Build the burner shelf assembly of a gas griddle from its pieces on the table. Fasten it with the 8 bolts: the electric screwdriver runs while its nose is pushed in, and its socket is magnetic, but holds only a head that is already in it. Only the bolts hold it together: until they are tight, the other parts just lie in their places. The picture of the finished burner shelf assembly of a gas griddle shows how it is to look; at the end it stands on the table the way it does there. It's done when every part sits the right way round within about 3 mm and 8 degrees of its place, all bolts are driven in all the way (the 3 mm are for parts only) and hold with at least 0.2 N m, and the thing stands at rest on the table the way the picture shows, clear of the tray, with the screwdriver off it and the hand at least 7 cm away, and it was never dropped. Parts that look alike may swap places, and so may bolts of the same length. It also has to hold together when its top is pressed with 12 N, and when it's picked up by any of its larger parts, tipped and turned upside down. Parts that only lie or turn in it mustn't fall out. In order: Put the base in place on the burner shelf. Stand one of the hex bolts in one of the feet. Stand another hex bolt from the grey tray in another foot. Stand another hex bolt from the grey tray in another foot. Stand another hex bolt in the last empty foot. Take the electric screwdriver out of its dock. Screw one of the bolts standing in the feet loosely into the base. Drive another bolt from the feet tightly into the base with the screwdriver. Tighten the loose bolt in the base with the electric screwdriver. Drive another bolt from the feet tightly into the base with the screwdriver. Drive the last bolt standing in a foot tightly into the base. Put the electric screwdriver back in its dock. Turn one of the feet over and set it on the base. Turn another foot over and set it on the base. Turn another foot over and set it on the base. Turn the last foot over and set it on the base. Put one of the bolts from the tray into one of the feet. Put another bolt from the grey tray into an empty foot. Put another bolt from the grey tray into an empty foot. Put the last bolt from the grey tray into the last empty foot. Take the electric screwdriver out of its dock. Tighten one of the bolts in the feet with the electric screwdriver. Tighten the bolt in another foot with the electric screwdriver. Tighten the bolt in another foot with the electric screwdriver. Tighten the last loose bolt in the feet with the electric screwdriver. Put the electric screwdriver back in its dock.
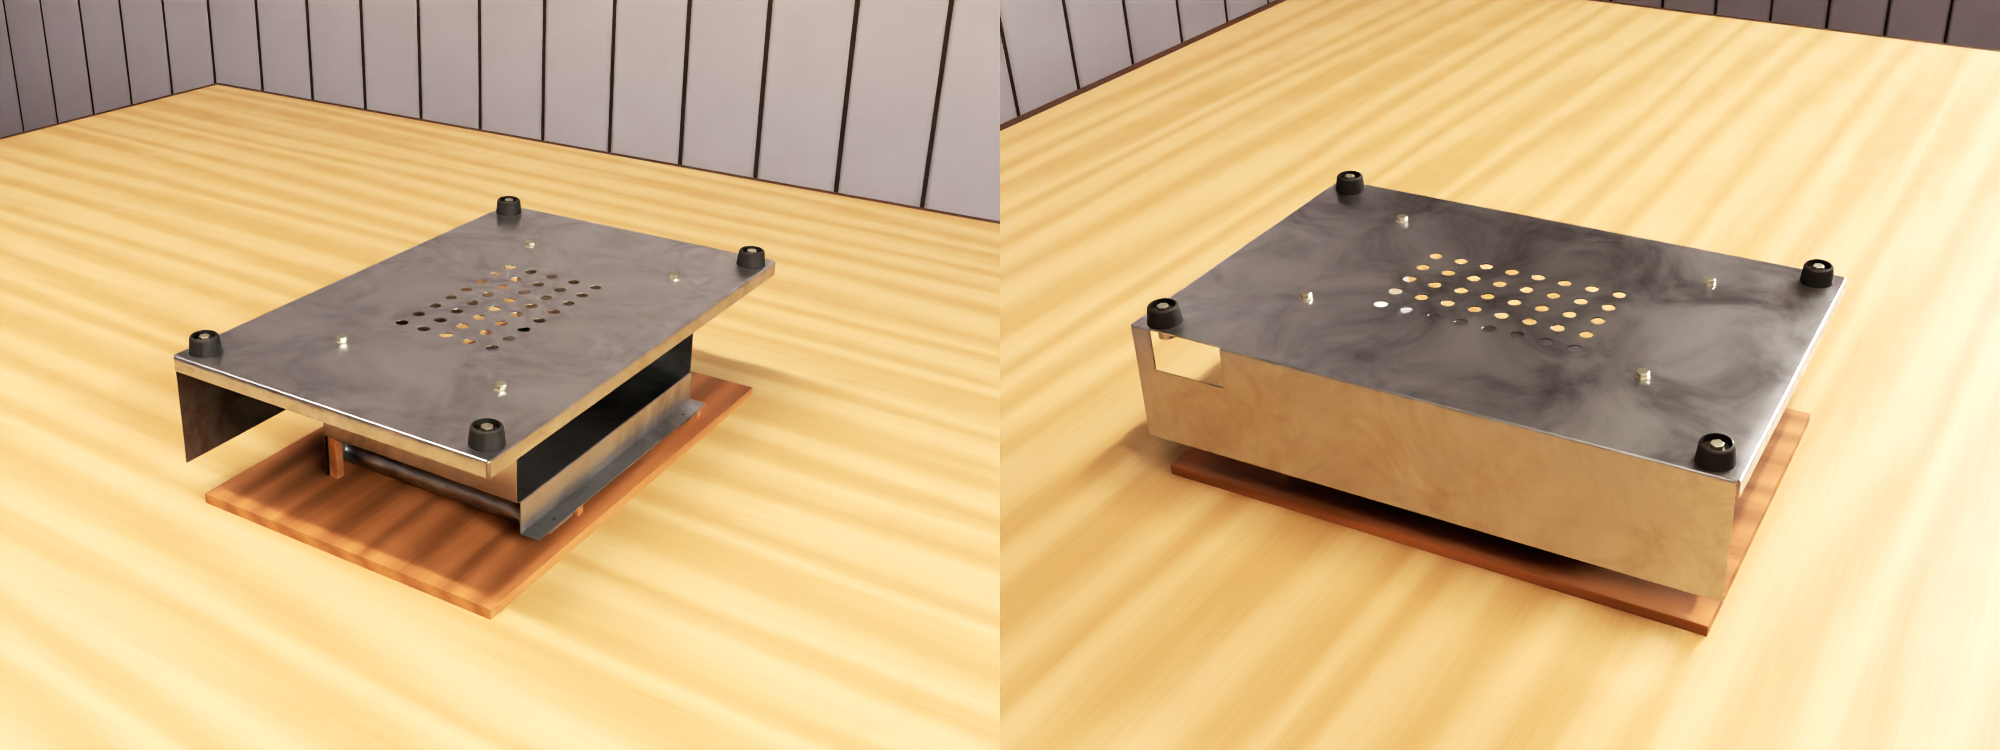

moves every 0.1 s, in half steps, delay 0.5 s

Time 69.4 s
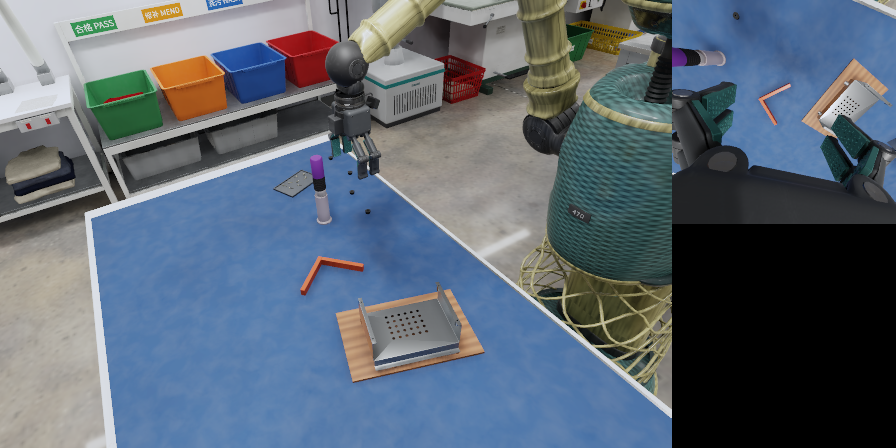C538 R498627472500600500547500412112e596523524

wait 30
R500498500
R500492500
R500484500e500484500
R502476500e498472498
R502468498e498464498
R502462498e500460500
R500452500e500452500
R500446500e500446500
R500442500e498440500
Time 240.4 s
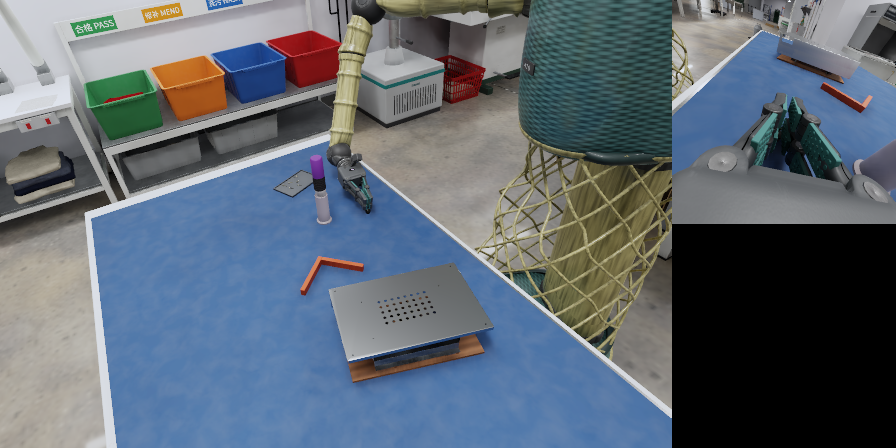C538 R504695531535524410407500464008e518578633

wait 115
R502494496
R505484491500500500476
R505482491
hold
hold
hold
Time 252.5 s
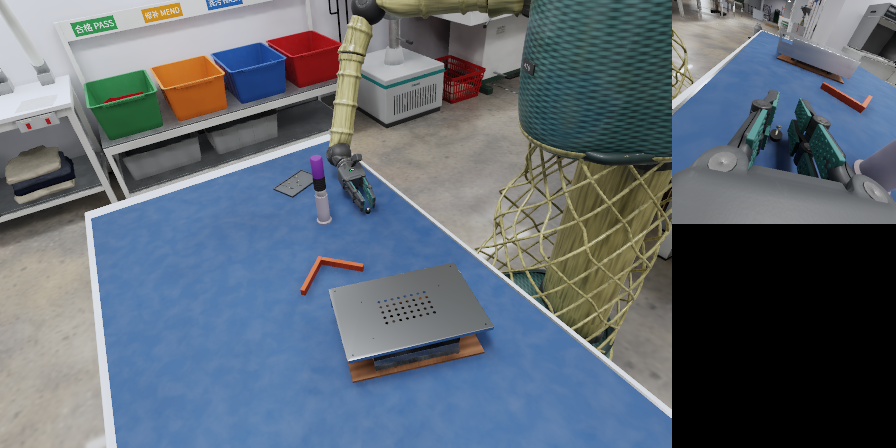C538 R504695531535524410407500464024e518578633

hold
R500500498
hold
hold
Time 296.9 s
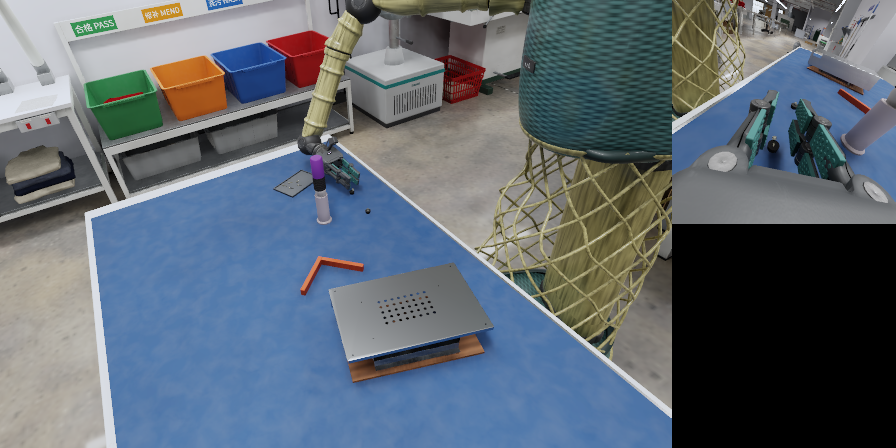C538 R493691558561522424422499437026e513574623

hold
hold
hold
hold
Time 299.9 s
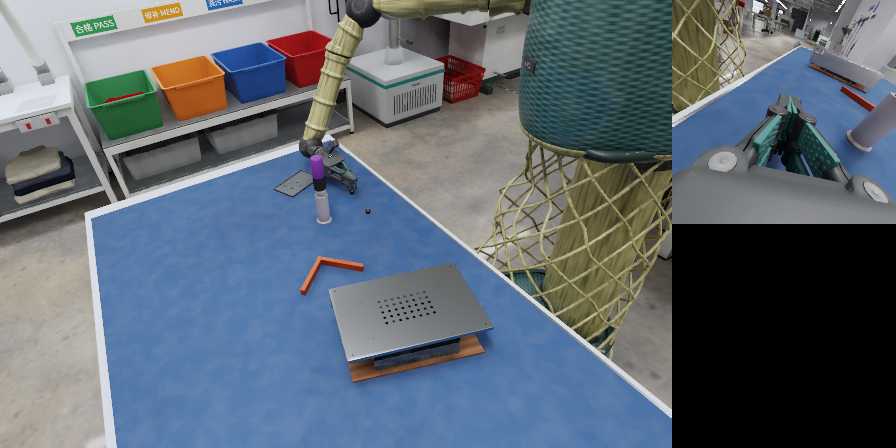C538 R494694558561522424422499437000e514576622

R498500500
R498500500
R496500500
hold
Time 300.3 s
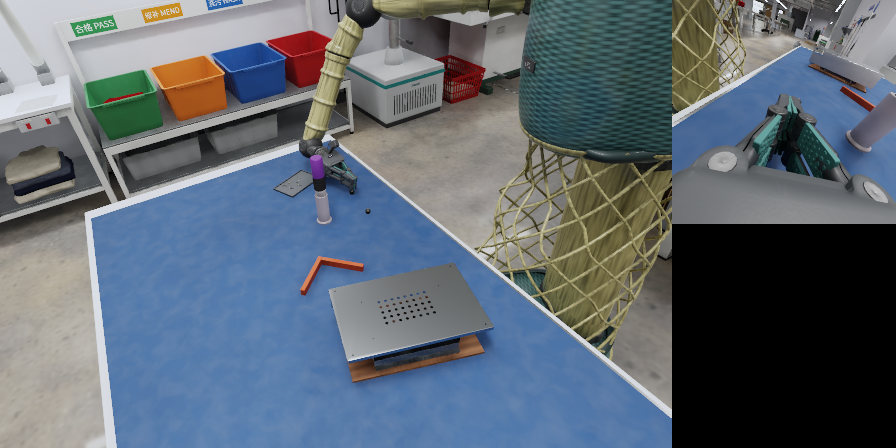C538 R494694558561522424422499437000e513577622

R498500500
R498500502
R498500502
R498500500
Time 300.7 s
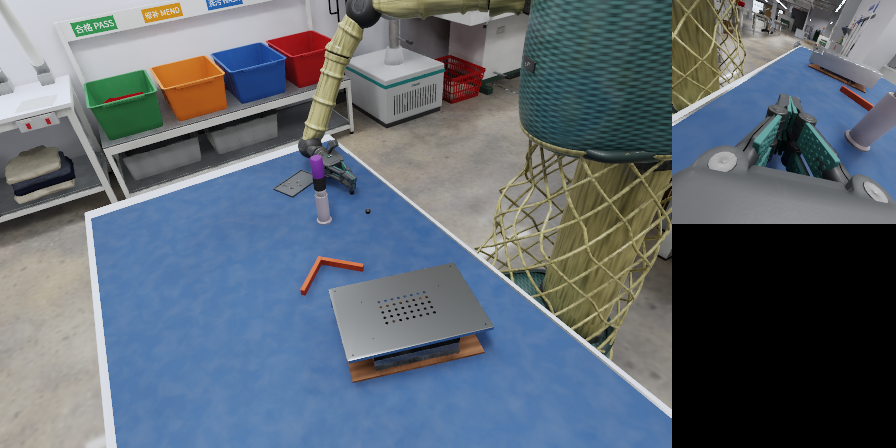C538 R493694558561522424422499437000e513577622

hold
hold
hold
hold
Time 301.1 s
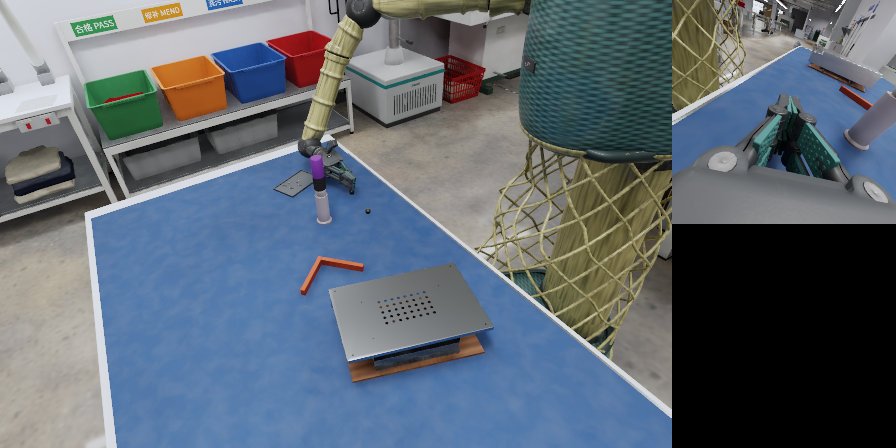C538 R493694559561522424422499437000e513577622

hold
hold
hold
R500498500
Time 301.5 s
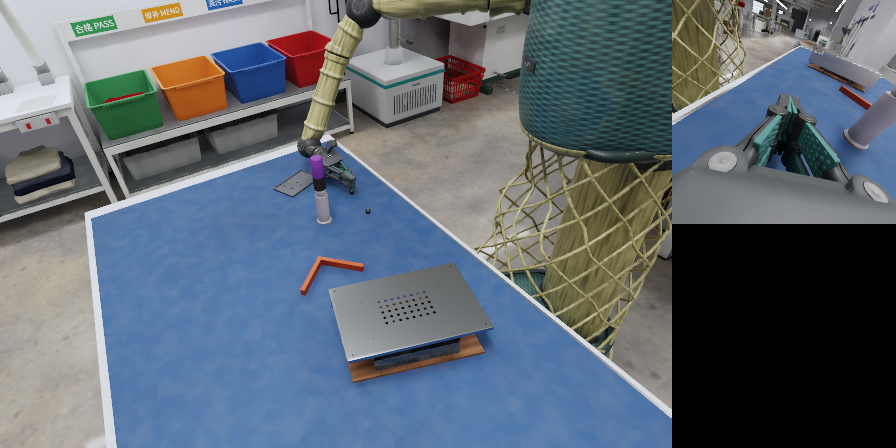C538 R492694559561522424422499437000e513577622

R500494500502500500500
R500488500502498500526
R500484500
R500486498
hold
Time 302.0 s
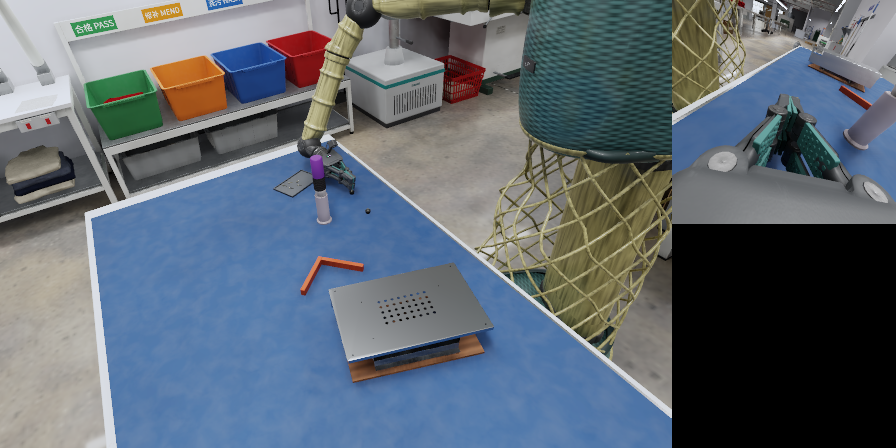C538 R492694558561522424422499437000e513577622

R500498500
hold
hold
hold
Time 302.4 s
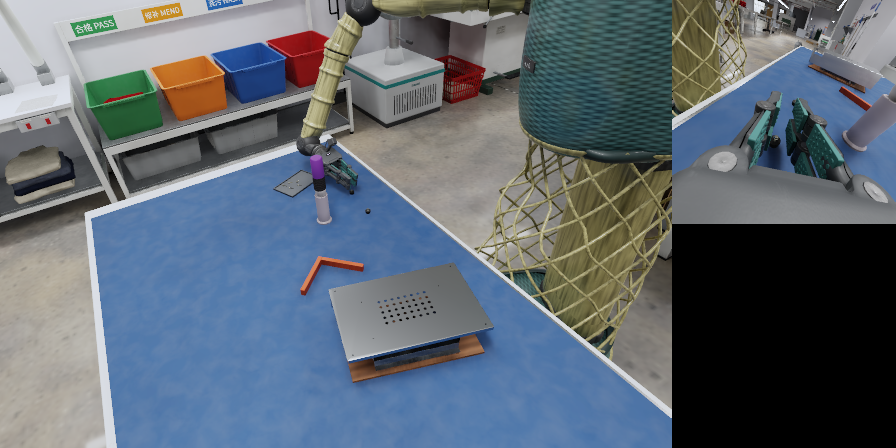C538 R492692559562523425423500437028e513575622

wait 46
R500498500
R496484504
R489466513502500498500
R470446519509504487500
R452436519520508476500
R435434514534512458500
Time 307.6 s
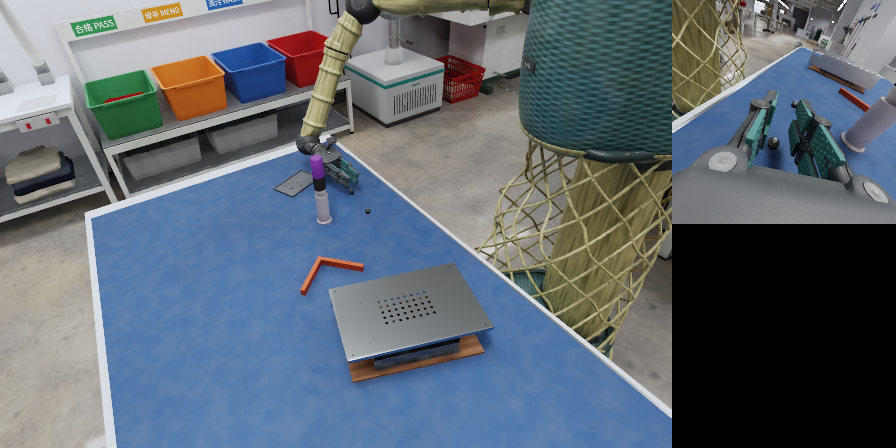C538 R492691559562523425423500437026e513574622

R427442509547516443500
R420454506556516440500
R420464502561514444500
R432476499563506462500
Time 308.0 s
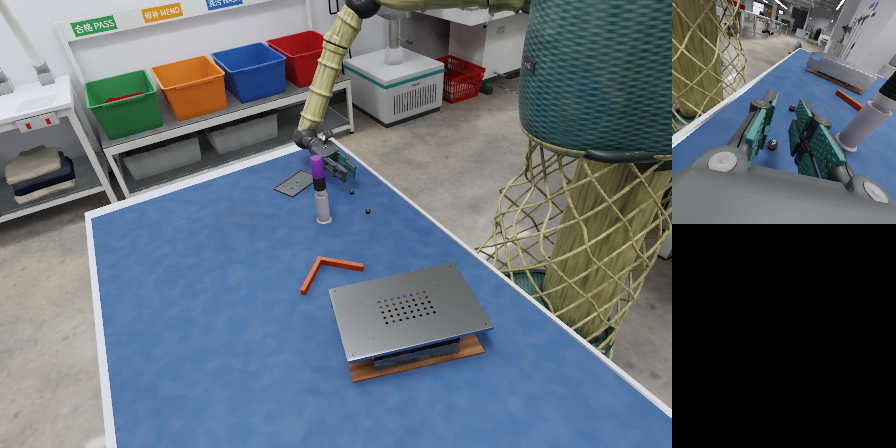C538 R489685561562522424422505438026e514569623

R447488495566496479500
R455498492567492491500
R459506492566494498500
R459514496567498504500
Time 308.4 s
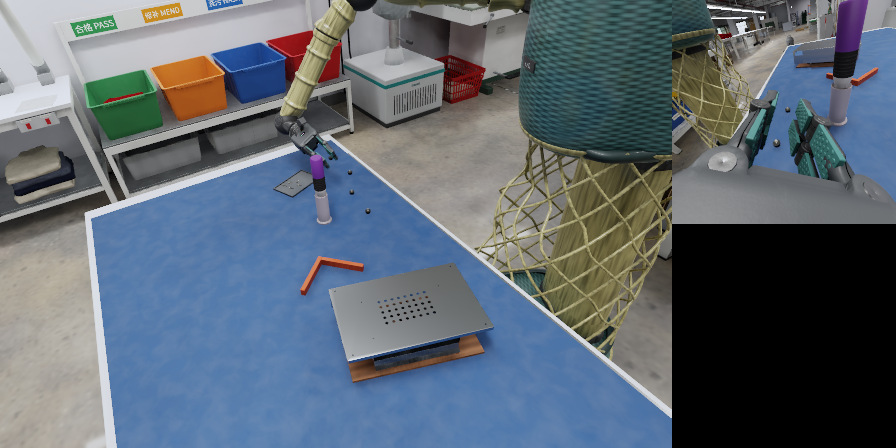C538 R471671565563525426429558460026e510562609

R458520500567504507500
R458524502567514511500
R458528504566522518500
R459530508561530524500
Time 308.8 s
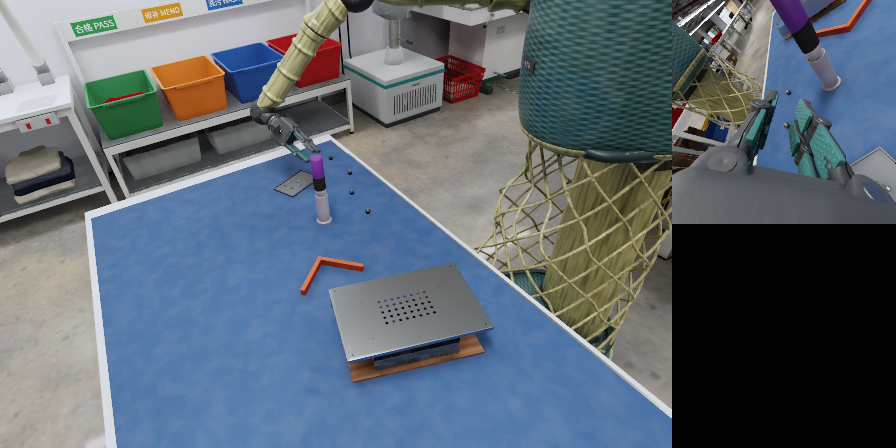C538 R459669564568548445440580495026e507558590

R461530510555538529500
R463528514547544532500
R467526513542548536500
R473526513534550541500
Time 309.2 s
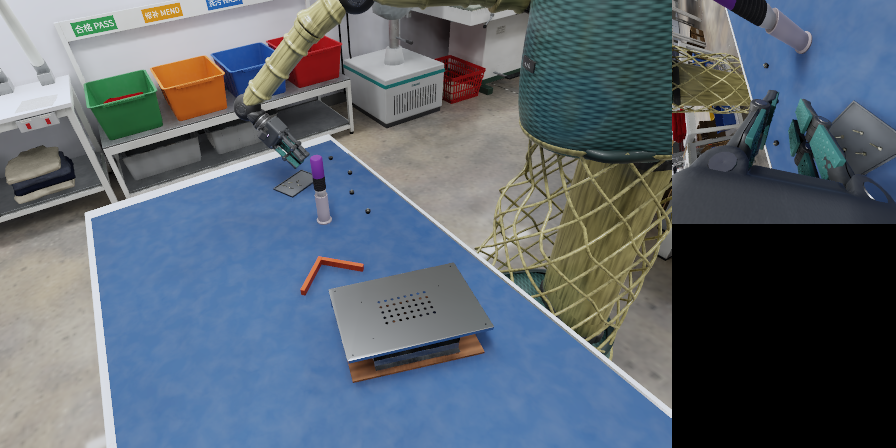C538 R451672564564569468438572531026e507556577

R475524512526550544500
R481528514520546544500
R483536514514544543500
R489546507509532533500
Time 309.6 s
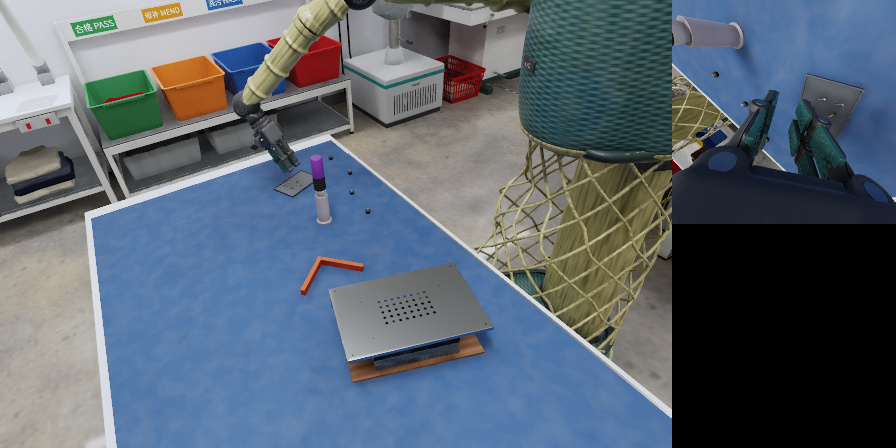C538 R442679566543589485443539572026e509550562

R494554505506518520500
R498552502
R500540500500502504500
R502520500
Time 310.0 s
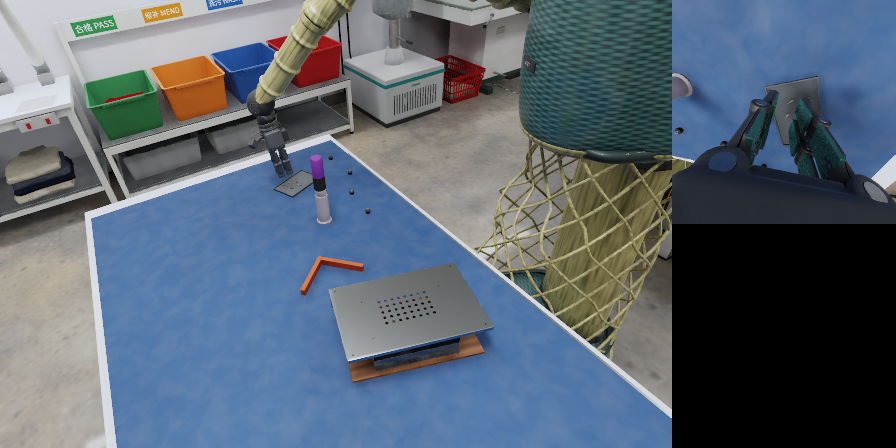C538 R436684569510599495467508594026e512541551

R502506500
hold
hold
hold
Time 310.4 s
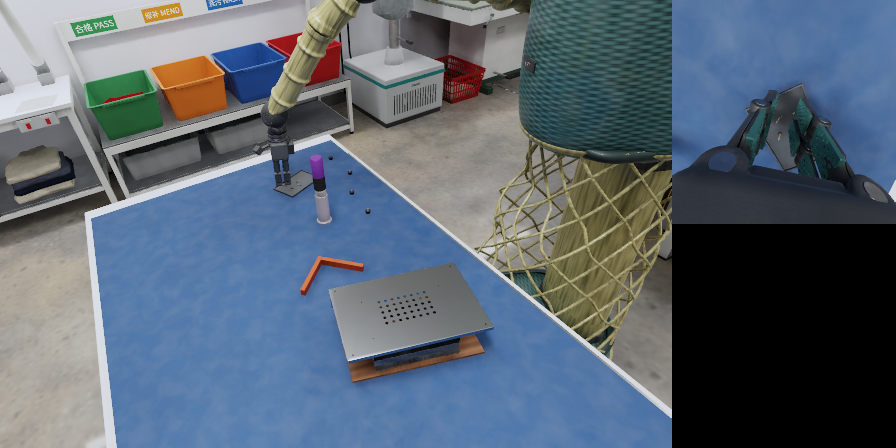C538 R434694571494600499482500598026e512545549

hold
hold
hold
hold
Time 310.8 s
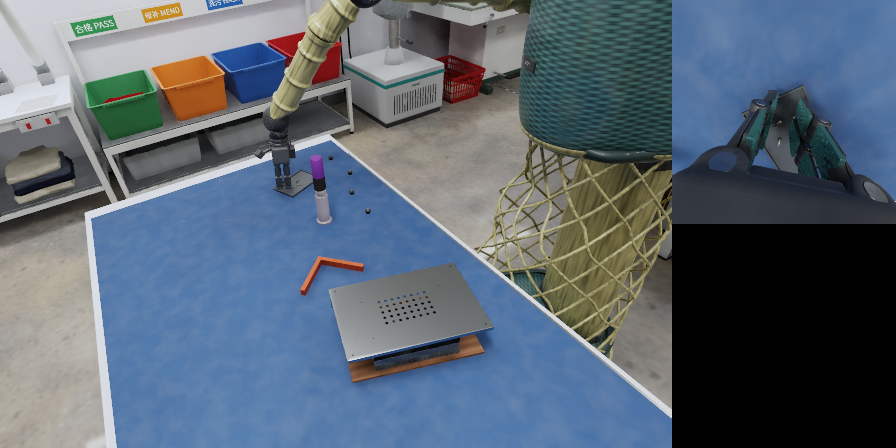C538 R434697571493600499483500599026e512547549

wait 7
R500500498500500500474
hold
R498502500
R498504500
R500506500
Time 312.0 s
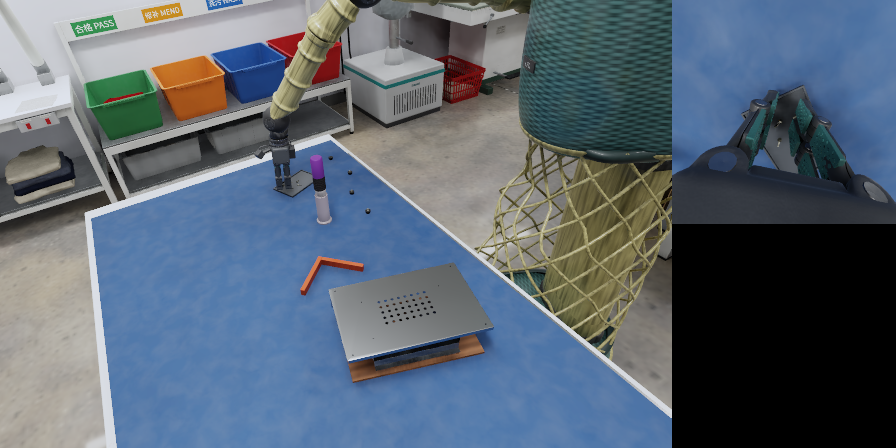C538 R434697571493600499483500599026e512547549

R500504500
R500504500
R500504500
R500506500
